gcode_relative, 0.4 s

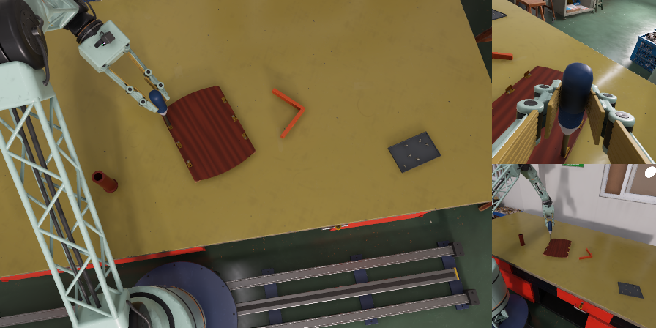R 664 -109 192, -67 -58 -47, -66 75 1, 35. Base. Camera 107 -308 1235, 30 -3 -95, -14 -99 -1

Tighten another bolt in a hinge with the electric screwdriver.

G91 G1 X0.0 Y0.0 Z0.0 A0.0 B0.0 C0.0 S26.0
